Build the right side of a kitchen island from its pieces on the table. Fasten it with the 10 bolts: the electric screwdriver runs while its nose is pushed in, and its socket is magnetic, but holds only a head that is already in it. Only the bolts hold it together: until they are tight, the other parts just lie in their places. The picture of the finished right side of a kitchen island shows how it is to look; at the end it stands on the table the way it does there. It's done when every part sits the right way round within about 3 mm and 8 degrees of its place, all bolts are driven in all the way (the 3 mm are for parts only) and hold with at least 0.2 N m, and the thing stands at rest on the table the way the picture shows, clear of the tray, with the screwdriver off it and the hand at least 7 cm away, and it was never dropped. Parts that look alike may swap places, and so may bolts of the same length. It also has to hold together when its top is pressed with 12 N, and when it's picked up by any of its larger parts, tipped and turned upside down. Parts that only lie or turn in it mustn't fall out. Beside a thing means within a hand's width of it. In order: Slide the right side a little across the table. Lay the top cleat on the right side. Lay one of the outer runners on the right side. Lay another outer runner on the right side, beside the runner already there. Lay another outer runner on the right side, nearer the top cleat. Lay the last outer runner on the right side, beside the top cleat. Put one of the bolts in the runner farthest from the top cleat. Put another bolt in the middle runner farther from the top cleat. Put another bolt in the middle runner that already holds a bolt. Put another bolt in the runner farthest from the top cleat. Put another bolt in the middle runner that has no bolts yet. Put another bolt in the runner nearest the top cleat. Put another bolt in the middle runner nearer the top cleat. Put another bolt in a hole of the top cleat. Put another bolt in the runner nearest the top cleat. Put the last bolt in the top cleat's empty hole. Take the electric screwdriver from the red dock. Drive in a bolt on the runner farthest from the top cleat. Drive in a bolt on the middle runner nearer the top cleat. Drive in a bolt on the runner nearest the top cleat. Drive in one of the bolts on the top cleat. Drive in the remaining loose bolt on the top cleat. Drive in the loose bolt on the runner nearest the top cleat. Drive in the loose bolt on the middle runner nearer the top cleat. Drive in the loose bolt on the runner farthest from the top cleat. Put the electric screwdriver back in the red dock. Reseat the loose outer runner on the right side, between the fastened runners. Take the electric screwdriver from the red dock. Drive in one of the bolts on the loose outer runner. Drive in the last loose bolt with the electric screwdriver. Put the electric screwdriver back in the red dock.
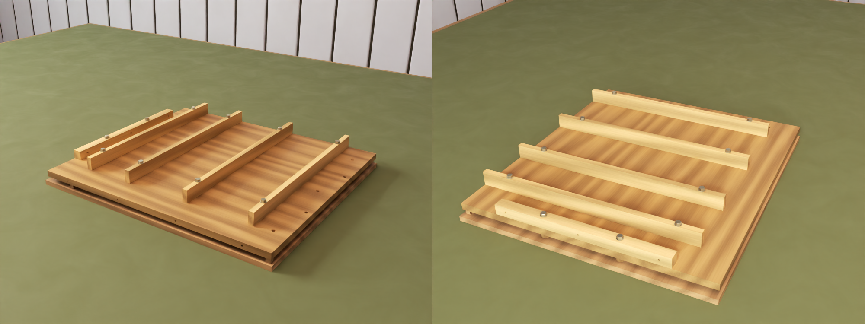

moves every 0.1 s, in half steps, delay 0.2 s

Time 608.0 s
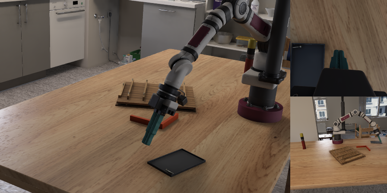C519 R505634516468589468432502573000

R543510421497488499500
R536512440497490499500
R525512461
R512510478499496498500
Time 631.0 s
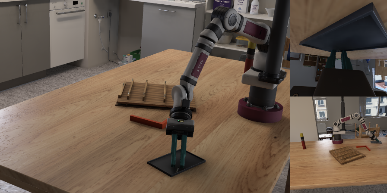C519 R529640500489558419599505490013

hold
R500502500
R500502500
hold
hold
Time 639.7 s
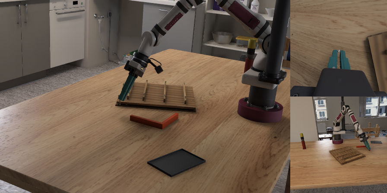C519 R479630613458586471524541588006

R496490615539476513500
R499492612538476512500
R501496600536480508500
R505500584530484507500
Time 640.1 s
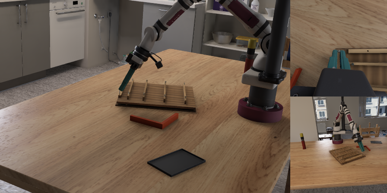C519 R477628636453587486505519598006

R506506562522488505500
R505508542517492504500
R502510522
R501510506503498501500
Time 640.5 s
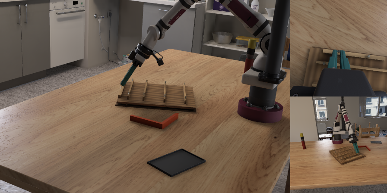C519 R478628650450587495495502600006

hold
hold
R500500500
hold
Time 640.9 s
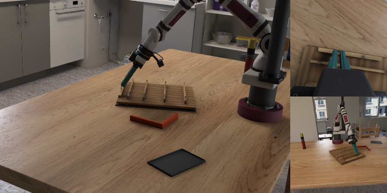C519 R478630651450587496494501600006

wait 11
R500504500
R500510500
R500510500
hold
hold
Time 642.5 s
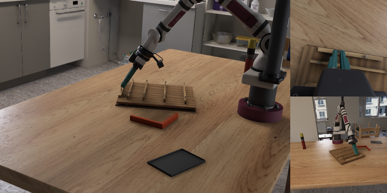C519 R478631651450587496494501600006

hold
hold
hold
hold
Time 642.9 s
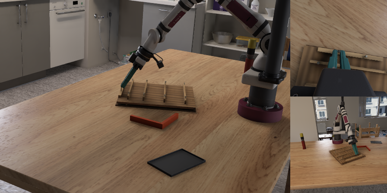C519 R478631651450586496494501600006

R500500500
R500496500
R501494497
R500496493
hold
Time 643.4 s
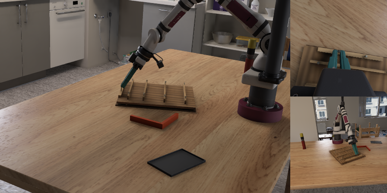C519 R478630651450587496494501600006

hold
hold
hold
hold
hold
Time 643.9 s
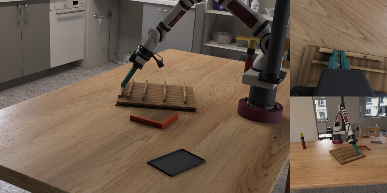C519 R478630650450587496494501600006

hold
R502500499
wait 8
R500502500
R500506500
R500508500
R500506500
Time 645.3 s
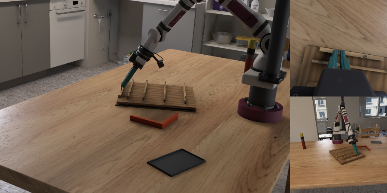C519 R478630650450587496494501600006

hold
hold
hold
hold
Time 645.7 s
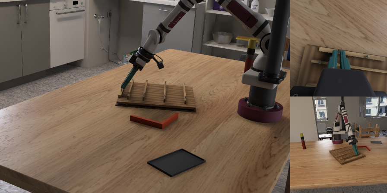C519 R478632650450587496494501600006

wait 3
R500504500
R500508500
R500510500
R500510500
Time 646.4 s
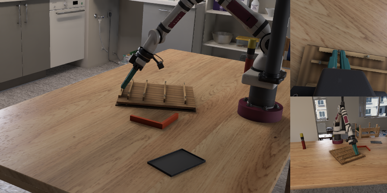C519 R478632650450587496494501600006

R500508500
R500506500
R500504500
hold
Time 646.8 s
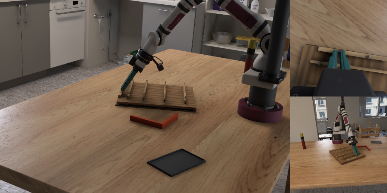C519 R478634650450587496494501600006

hold
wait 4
R500504500
R500506500
hold
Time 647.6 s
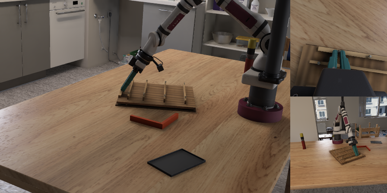C519 R478634650450587496494501600006

hold
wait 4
R500502500500500500515
R500500500500500500507
hold
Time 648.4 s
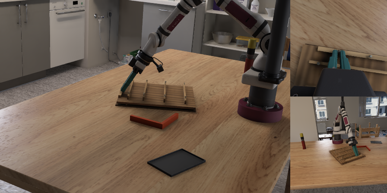C519 R478635650450586496494501600006

hold
hold
hold
hold
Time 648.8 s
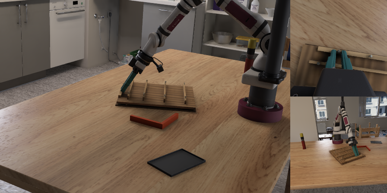C519 R478635650450587496494501600013

hold
hold
hold
hold
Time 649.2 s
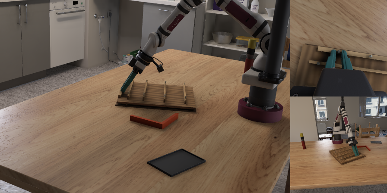C519 R478635650450587496494501600013

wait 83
R502498499
R503494501
R504488500
R506484501
R508480505500502500500
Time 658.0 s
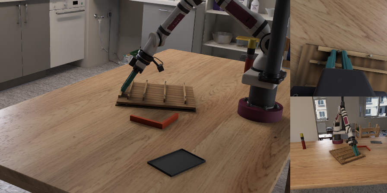C519 R478634650450586496494501600013

R510476513499504498500
R515470528499508498500
R520466547499512498508
R525462567499516498500
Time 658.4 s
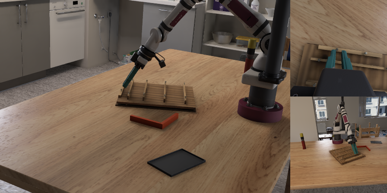C519 R480629653450587497497501600013

R530462583499520498500
R539462589498522497500
R544462593498524497500
R549462594499526498500
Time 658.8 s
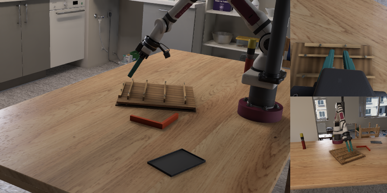C519 R487621669451587502510503599021

R554466594499526498509
R559468591498526497500
R560468590498526497500
R563468586498526497500
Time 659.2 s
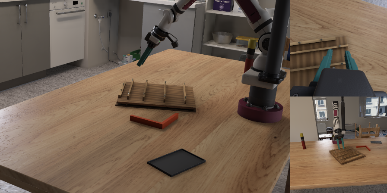C519 R498613689453588509528505596030

R568470583498528497500
R571470581500528496500
R575470578500528496508
R575472576498528497500
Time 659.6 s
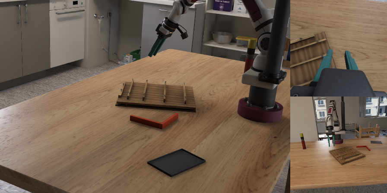C519 R512606706457589516545506589030

R580474573498528497500
R584476570498526497500
R586476567498526497500
R590476562498528497500
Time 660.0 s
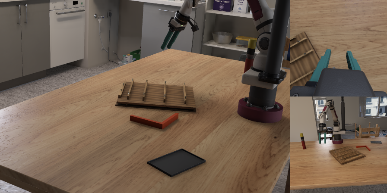C519 R528601722462590521561507579038

R594476557500530496509
R595478551500528496500
R599478549497528495500
R601478546497528495500
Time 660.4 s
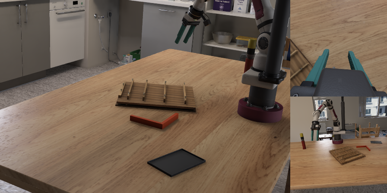C519 R548596734468591527576507565047

R604480542498530497500
R605482536498530497500
R606484531497530495509
R607486525497530495500
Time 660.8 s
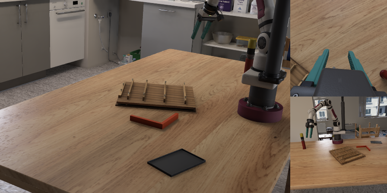C519 R570592742475592530587508548047

R610486521498530497500
R612486518498528497500
R612488513497530495508
R612490506497530495500
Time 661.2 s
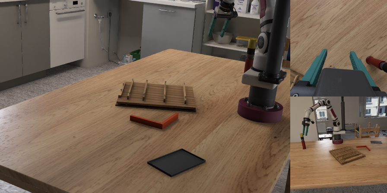C519 R593589747483593533595507529056

R610492500497530495500
R610496495497530495500
R605498491497530495500
R594500489498526497500
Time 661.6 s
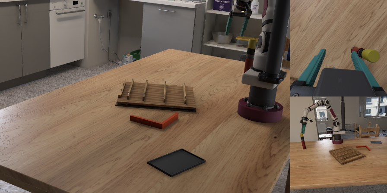C519 R616587747492594533599505508064

R577502488498522497500
R555504490498516497500
R534504493498510497500
R517502497
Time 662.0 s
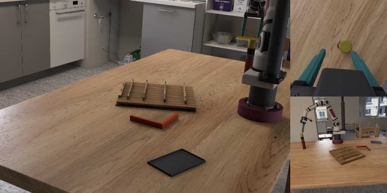C519 R633587745498595532600504493064

hold
hold
hold
hold
hold
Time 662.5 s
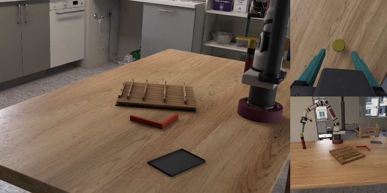C519 R635587744500595532600503491064

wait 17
R500504500
R501510502
R501520506
R502532511
R501544513
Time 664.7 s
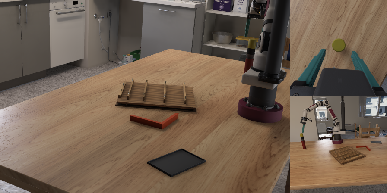C519 R635589744500595532600503491064

R500554514
R501558516
R501554516
R502550515
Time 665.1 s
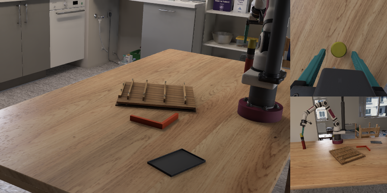C519 R635598747500595532600503491064

R501542513
R502534511
R501524506
R500516504
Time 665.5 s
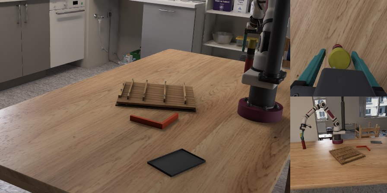C519 R635608750500595532600503491064

hold
hold
hold
hold
